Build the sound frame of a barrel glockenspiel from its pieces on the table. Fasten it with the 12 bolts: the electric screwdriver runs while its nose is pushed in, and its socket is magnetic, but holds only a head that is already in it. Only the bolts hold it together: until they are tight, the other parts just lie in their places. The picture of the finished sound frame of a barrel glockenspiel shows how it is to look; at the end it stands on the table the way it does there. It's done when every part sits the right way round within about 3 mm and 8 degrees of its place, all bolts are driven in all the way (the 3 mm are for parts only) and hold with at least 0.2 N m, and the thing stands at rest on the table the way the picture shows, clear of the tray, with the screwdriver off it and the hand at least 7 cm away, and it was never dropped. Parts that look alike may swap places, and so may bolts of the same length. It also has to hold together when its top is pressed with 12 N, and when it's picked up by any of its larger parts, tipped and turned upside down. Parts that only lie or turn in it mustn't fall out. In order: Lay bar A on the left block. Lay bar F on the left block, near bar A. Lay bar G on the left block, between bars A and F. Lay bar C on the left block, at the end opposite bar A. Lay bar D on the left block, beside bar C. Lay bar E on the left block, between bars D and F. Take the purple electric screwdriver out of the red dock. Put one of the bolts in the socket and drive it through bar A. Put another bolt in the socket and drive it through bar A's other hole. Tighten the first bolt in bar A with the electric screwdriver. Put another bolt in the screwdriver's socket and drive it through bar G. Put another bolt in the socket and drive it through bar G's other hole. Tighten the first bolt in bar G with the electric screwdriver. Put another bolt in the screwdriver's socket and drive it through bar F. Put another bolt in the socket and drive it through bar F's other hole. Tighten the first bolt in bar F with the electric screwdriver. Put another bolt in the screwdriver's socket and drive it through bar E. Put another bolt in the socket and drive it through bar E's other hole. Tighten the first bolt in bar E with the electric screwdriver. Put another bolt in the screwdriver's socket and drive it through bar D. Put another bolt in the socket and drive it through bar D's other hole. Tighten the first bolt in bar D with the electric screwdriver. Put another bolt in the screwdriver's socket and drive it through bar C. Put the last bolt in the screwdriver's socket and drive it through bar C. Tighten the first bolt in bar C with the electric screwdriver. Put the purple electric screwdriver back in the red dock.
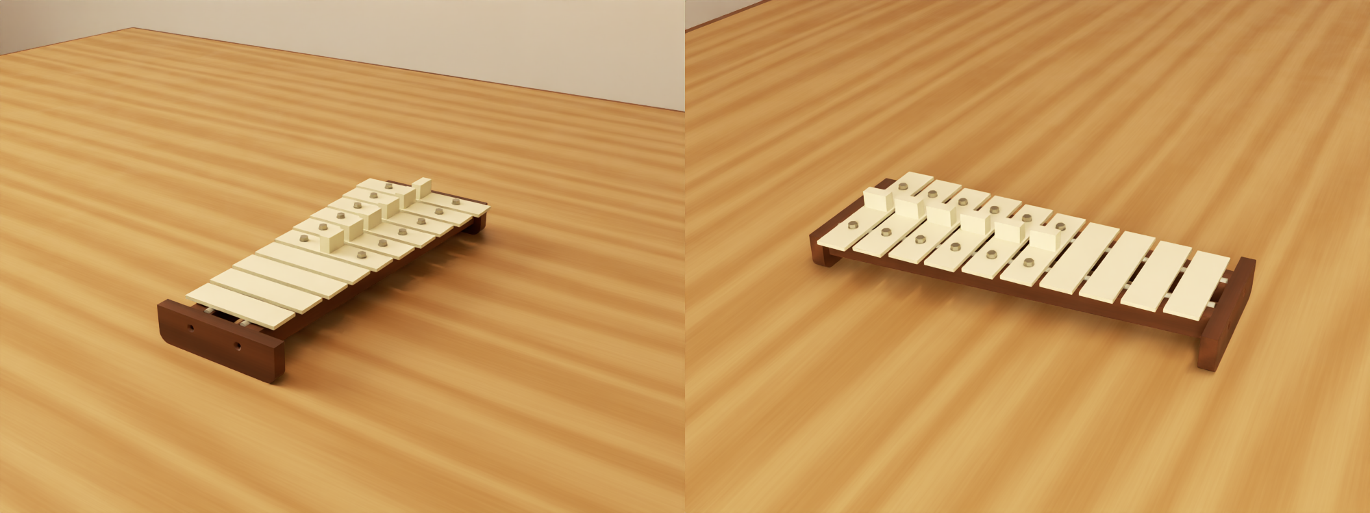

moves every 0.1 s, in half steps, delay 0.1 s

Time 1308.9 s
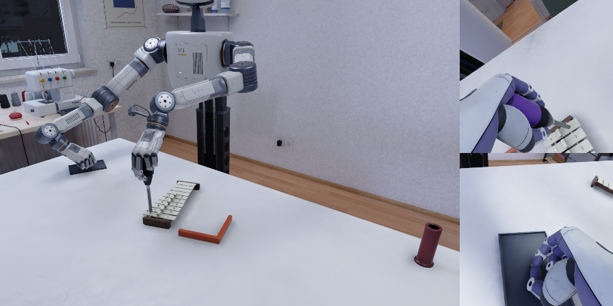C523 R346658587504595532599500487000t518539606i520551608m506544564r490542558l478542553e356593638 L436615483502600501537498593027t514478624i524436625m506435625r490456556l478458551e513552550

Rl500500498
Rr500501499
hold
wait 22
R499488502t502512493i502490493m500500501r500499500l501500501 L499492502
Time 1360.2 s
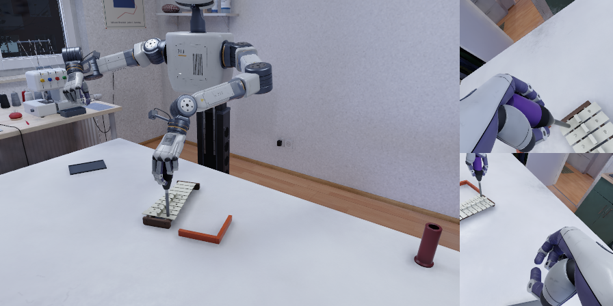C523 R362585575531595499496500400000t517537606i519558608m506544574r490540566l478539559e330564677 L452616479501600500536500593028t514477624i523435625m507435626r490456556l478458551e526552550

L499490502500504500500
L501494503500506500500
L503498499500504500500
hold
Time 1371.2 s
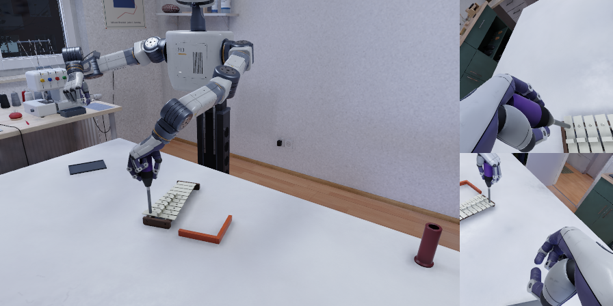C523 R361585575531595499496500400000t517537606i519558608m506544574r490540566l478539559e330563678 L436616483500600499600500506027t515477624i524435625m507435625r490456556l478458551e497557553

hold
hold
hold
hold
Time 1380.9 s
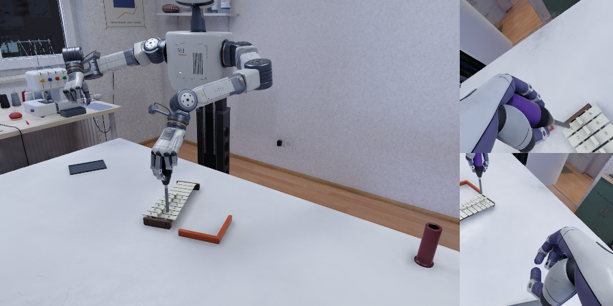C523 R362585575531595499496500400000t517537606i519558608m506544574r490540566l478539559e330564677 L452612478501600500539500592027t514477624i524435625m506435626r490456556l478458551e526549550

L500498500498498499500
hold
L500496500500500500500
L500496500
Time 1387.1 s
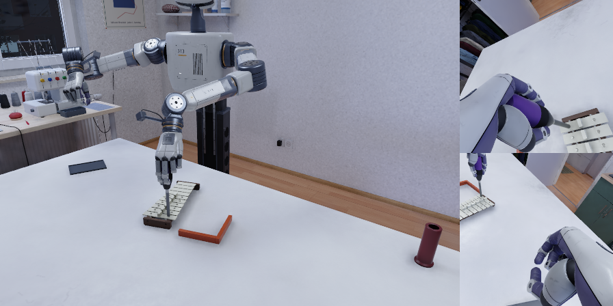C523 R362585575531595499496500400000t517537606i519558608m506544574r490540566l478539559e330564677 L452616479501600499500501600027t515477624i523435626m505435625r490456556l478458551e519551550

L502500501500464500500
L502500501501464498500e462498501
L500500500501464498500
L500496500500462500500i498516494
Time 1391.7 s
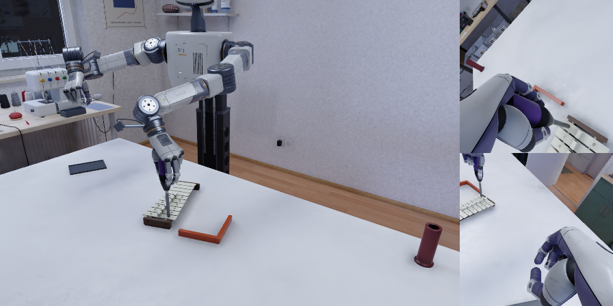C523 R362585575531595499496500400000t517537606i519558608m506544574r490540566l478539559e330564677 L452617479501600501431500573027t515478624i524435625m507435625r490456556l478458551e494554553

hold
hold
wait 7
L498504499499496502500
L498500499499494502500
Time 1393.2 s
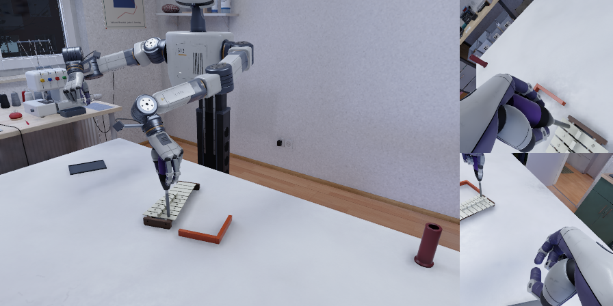C523 R361585575531595499496500400000t517537606i519558608m506544574r490540566l478539559e330564677 L452617479501600501429501570027t514477624i524435625m507435625r490456556l478458551e493554553

Re500498500 L501498498499504502500
L500496500499490502500
L498496499500498500500t502465487
L498496499498514499500
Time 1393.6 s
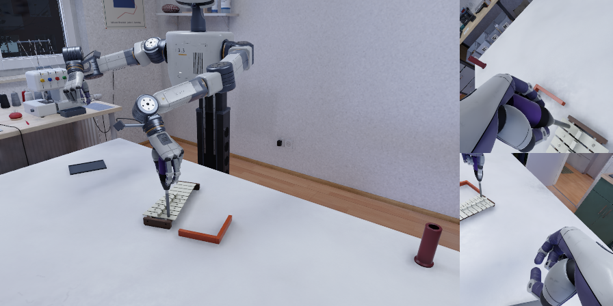C523 R362585575531595499496500400000t517537606i519558608m506544574r490540566l478539559e330564677 L452617479501600501429500571027t514477624i524435625m507435625r490456556l478458551e493553553

L500496500497504501500
L500494500499488502500
L498494499499496502500
L496494498500512500500
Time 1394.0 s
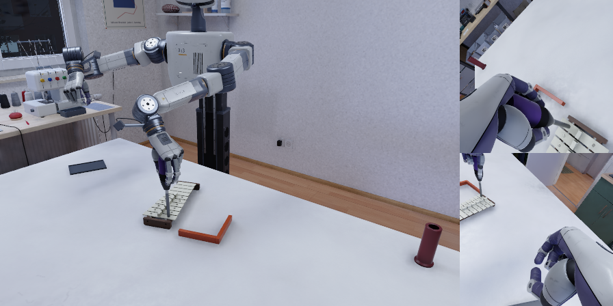C523 R362585575531595499496500400000t517537606i519558608m506544574r490540566l478539559e330564677 L452617479501600501429500571027t514477624i524435625m507435626r490456556l478458551e494553553

L500492500500506500500m499514494
L502490501499490502500t503465486
L500492500497494501500
L499496502498504499500
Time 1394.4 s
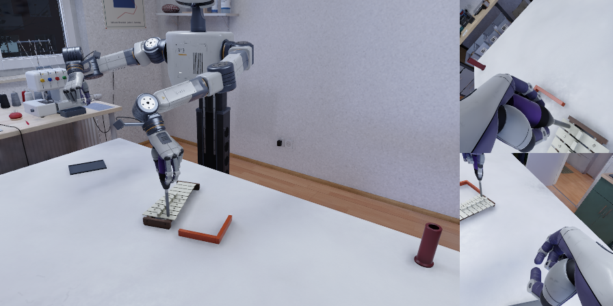C523 R362585575531595499496500400000t517537606i519558608m506544574r490540566l478539559e330564677 L452615478501600500430500571027t514478624i524435625m507435625r490456556l478458551e494552553

L501498503500506500500
hold
hold
hold
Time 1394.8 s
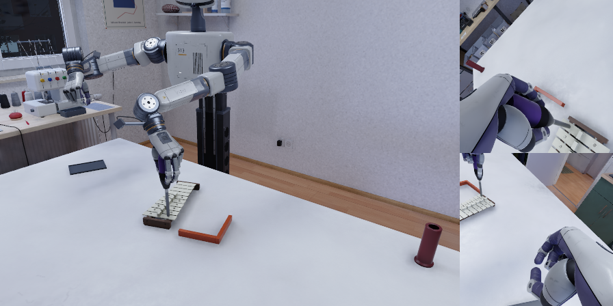C523 R362585575531595499496500400000t517537606i519558608m506544574r490540566l478539559e330564677 L452616478501600500432500573027t514477624i524435625m507435625r490456556l478458551e495552552

hold
hold
hold
Lt503465487
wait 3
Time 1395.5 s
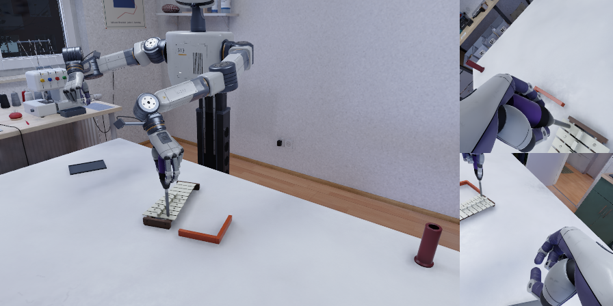C523 R362585575531595499496500400000t517537606i519558608m506544574r490540566l478539559e330564677 L452616479501600500432500573027t515478624i524435625m507435625r490456556l478458551e495552552

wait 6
Lt504465487
hold
hold
hold
hold
hold
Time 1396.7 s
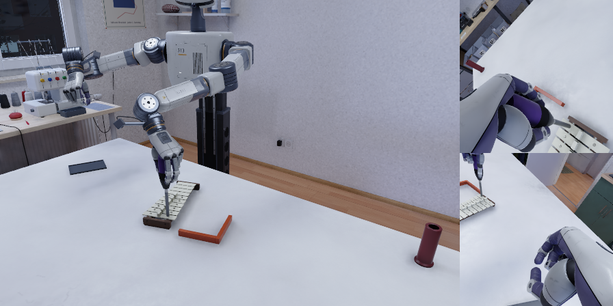C523 R362585575531595499496500400000t517537606i519558608m506544574r490540566l478539559e330564677 L452616479501600500432500573027t515477624i524435625m507435625r490456556l478458551e495552552

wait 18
Lt503464486
hold
hold
hold
hold
L500496500
L500484500
L498466499
L501456498500506500500
L500454500500514500500
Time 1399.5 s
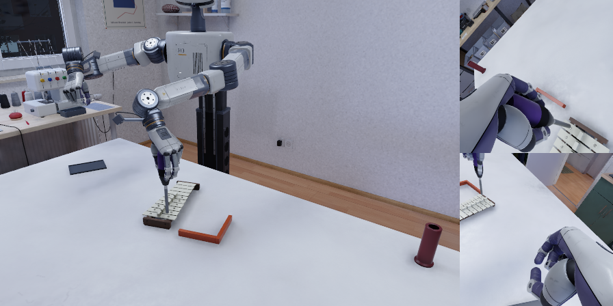C523 R361585575531595499496500400000t517537606i519558608m506544574r490540566l478539559e330564677 L452610478501600500433500574027t515477624i524435625m507435625r490456556l478458551e497550552

L502460501500524500500
L501470503500532500500
L502476501500534500500
L500476500499536502500
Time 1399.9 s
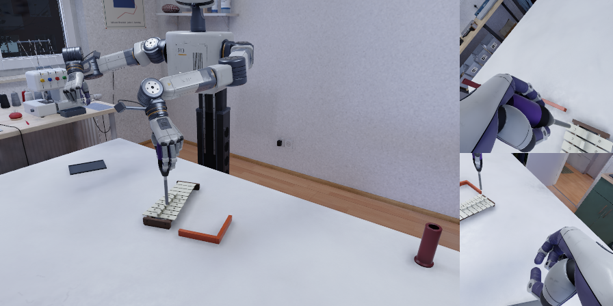C523 R362585575531595499496500400000t517537606i519558608m506544574r490540566l478539559e330564678 L452604478501600500450500587027t515477624i524435625m507435625r490456556l478458551e506546550

L499478502499536502500e544484495
Re500500500 L501480503500534500500
L501480503500534500500e537486496
L500482500502536501500
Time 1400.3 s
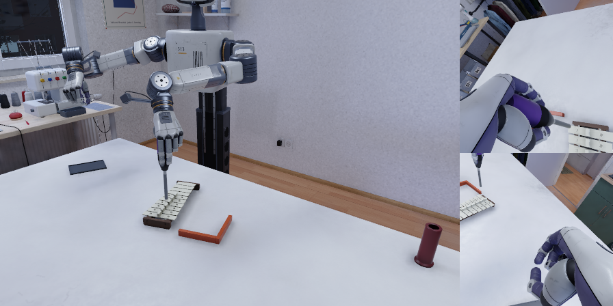C523 R362586575531595499496500400000t517537606i519558608m506544574r490540566l478539559e330564678 L452600479501600500474500597027t515477624i524435625m507435625r490456556l478458551e515544549

L499474497501536503500
L501480503500534500500
L501476503500534500500
L500476500499536502500
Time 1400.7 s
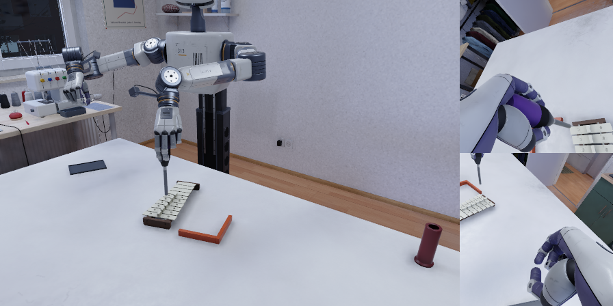C523 R362585575531595499496500400000t517537606i519558608m506544574r490540566l478539559e330564677 L452596479501600500500500600027t515477624i524435625m507435625r490456556l478458551e522542549

L501478498499536502500
L500478500500536500500e525490502
L500476500500534500500
L502474501500534500500
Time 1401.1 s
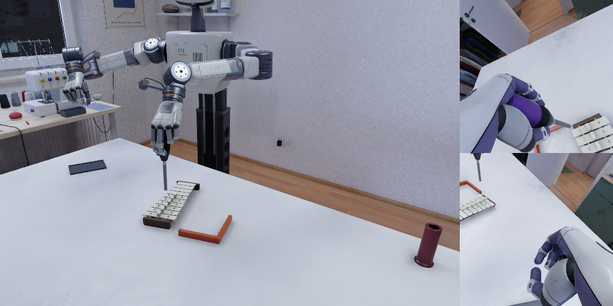C523 R362585575531595499496500400000t517537606i519558608m506544574r490540566l478539559e330563678 L452591478500600500527500596027t515477624i524435625m507435625r490456556l478458551e527540550

L501476503502532501500
L499476502501528503500
L502482501499522502500
L502486501500518500500t502465486
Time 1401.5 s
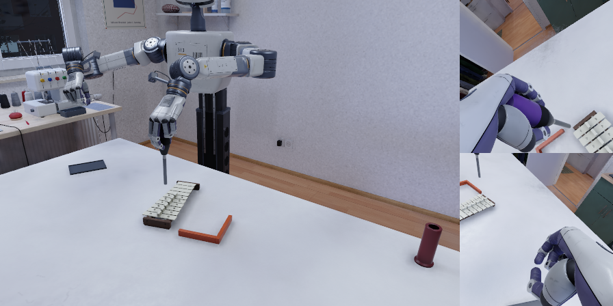C523 R362585575531595499496500400000t517537606i519558608m506544574r490540566l478539559e330563678 L452587478499600500547501589027t515477624i524435625m507435625r490456556l478458551e530540550

L499490502500512500500
L497490501500508500500
hold
L500494500500502500500
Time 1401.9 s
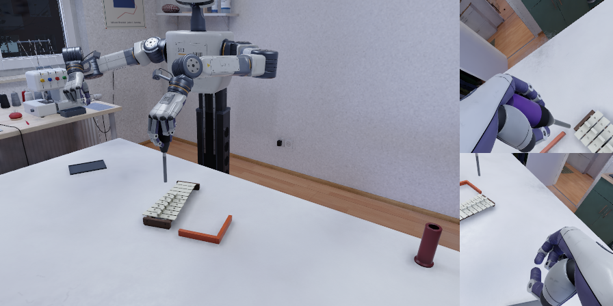C523 R362585575531595499496500400000t517537606i519558608m506544574r490540566l478539559e330563678 L452585478500600500553500585027t515477624i524435625m507435625r490456556l478458551e530540550

hold
hold
hold
hold
hold
hold
hold
hold
hold
hold
hold
hold
hold
Lt503464486
hold
Li497516495
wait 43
R499504502 L499500502
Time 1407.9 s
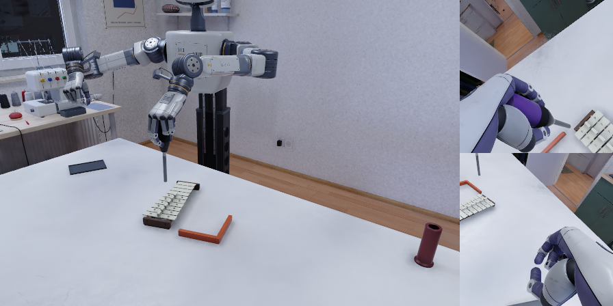C523 R362585575531595499496500400000t517537606i519558608m506544574r490540566l478539559e330563678 L452585478500600500553500585027t515477624i524435625m507435625r490456556l478458551e530540550

R499516502e498516499 L499512502
R500528500e499532497 L500526500
R500532500e499536497 L500530500
R500522500 L500518500
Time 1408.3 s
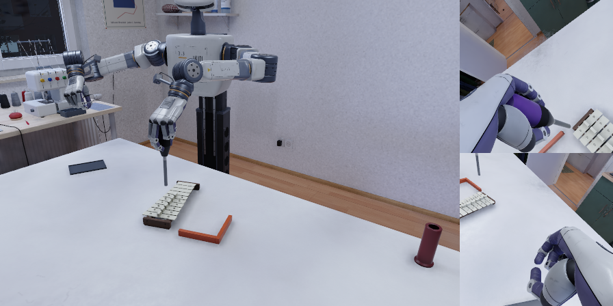C523 R361591575531595499496500400000t517537606i519558608m506544574r490540566l478539559e330569678 L452590478500600500553500585027t515477624i524435625m507435625r490456556l478458551e530546550

hold
hold
hold
R500500500
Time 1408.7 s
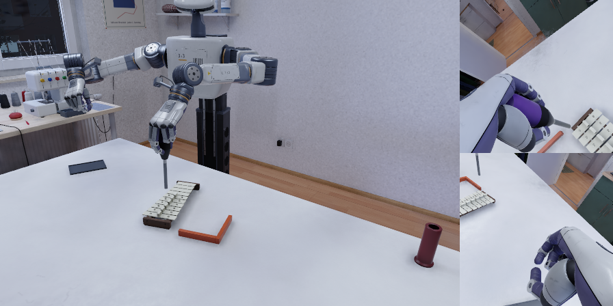C523 R362592575531595499496500400000t517537606i519558608m506544574r490540566l478539559e330569678 L452591479500600500553500585027t515477624i524435625m507435625r490456556l478458551e530546550

hold
hold
hold
L500494500
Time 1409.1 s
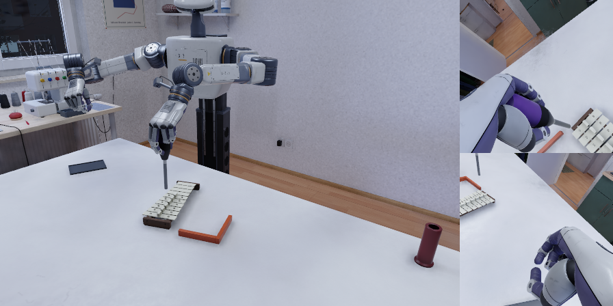C523 R362592575531595499496500400000t517537606i519558608m506544574r490540566l478539559e330569678 L452591478500600500553500585027t515477624i524435625m507435625r490456556l478458551e530546550

L500484500
L497474501
L499470502
L501474503
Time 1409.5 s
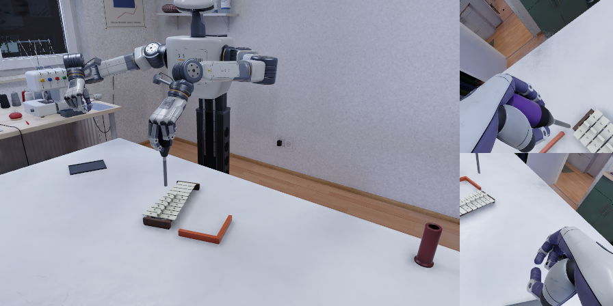C523 R362592575531595499496500400000t517537606i519558608m506544574r490540566l478539559e330569678 L452588478500600500553500585027t515477624i524435625m507435625r490456556l478458551e530545550

L502482501
L500488500
hold
hold
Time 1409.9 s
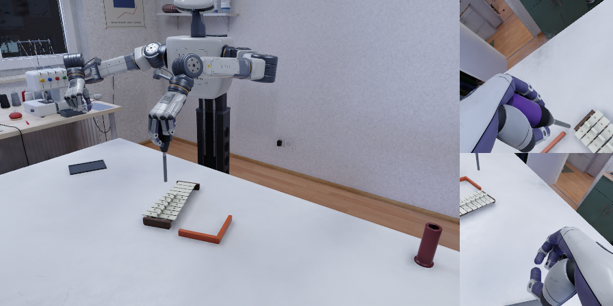C523 R362592575531595499496500400000t517537606i519558608m506544574r490540566l478539559e330569678 L452585478500600500553500585027t515477624i524435625m507435625r490456556l478458551e530544550

hold
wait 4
B501504500
B503512500
B506521500
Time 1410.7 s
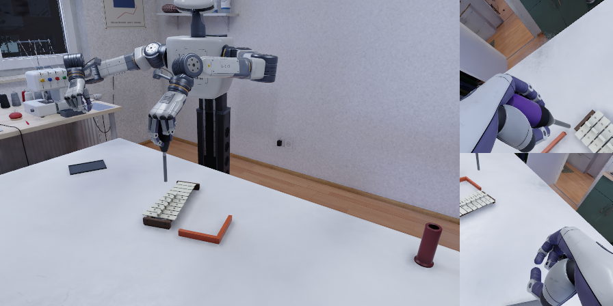C523 R363592574532595499496500400000t517537606i519558608m506544574r490540566l478539559e332569677 L453585478500600500553500585027t515477624i524435625m507435625r490456556l478458551e532544549

B508529500
B510536500
B512542501
L500496500 B514549501
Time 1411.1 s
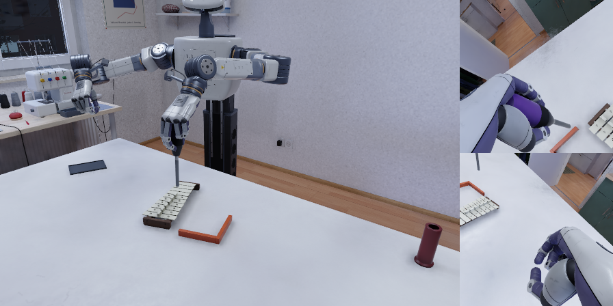C523 R376592564532595499496500400000t517537606i519558608m506544574r490540566l478539559e344569667 L466585468500600500553500585027t515477624i524435625m507435625r490456556l478458551e544544539

Le500492500 B515554500
Re501506498 B516559500
B518563500
B519565500
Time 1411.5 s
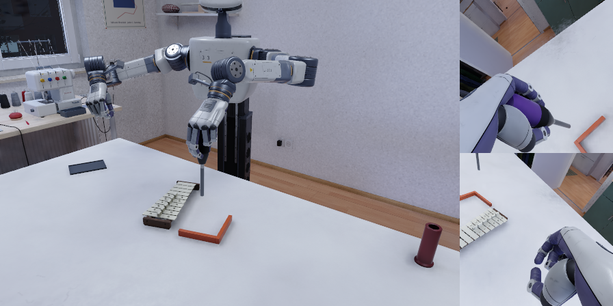C523 R397592548532595499496500400000t517537606i519558608m506544574r490540566l478539559e365570650 L487585452500600500553500585027t515477624i524435625m507435625r490456556l478458551e565544523

B519566500
B518566501
B518566501
B519565500
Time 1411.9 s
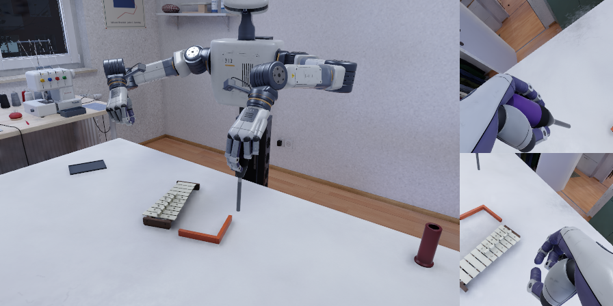C523 R421592529531595499497500400000t517537606i519558608m506544574r490540566l478539559e389570632 L512585433500600500553500585027t515477624i524435625m507435625r490456556l478458551e590544505

B518563500
B516559501
B515553501
B514548500
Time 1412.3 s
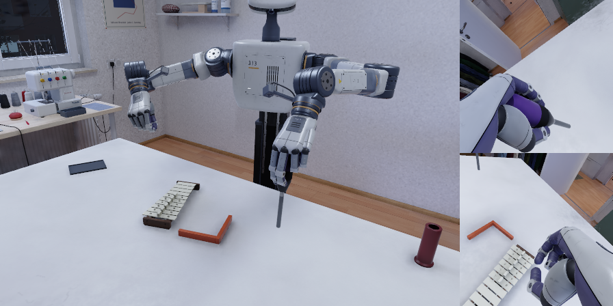C523 R443592512531595499497500400000t517537606i519558608m506544574r490540566l478539559e411570615 L534585416500600500552500585027t515477624i524435625m507435625r490456556l478458551e611544488

B512542500
B510536500
B508528500
B506520500
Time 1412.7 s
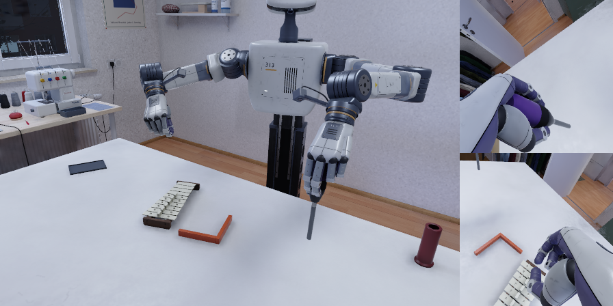C523 R456592502531595499497500400000t517537606i519558608m506544574r490540566l478539559e424570605 L547585406499600500552500585027t515477624i524435625m507435625r490456556l478458551e624544478

B504512500
hold
hold
hold
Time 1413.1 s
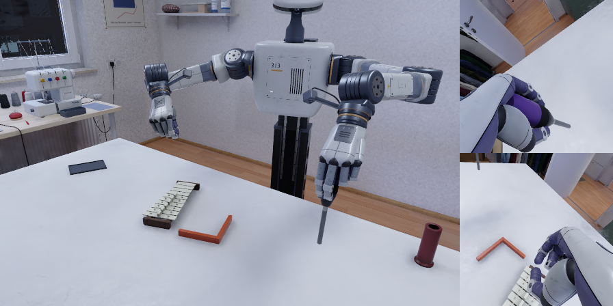C523 R458592500531595499497500400000t517537606i519558608m506544574r490540566l478539559e426570603 L549585404500600500553500585027t515477624i524435625m507435625r490456556l478458551e627544476

hold
hold
hold
hold
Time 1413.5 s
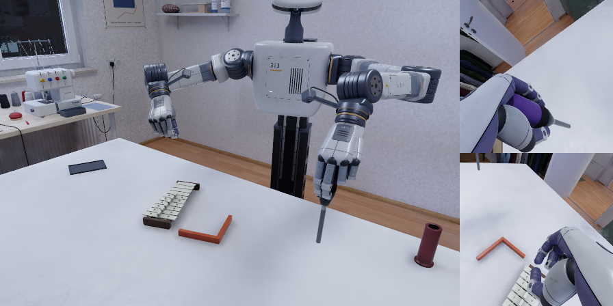C523 R458592500531595499497500400000t517537606i519558608m506544574r490540566l478539559e426570603 L549585404500600500553500585027t515477624i524435625m507435625r490456556l478458551e627544476

hold
hold
hold
hold
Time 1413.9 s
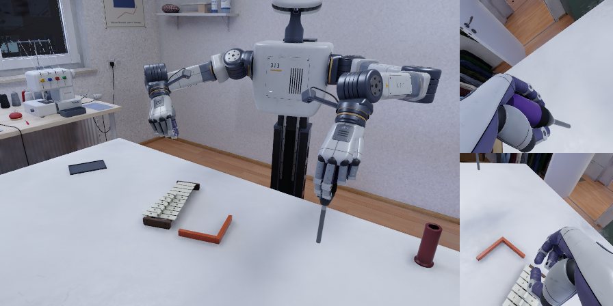C523 R458592500531595499497500400000t517537606i519558608m506544574r490540566l478539559e426570603 L549585404500600500553500585027t515477624i524435625m507435625r490456556l478458551e627544476

hold
hold
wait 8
L507498503500504500500
L517498505500510500500
